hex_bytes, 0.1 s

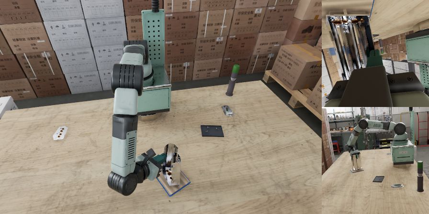R -1 689 481, 58 43 69, -76 -1 65, 0. Camera 800, -1 65 76, 100 1 0

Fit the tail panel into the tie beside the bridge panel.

80680A7F88017EF7FCFF1
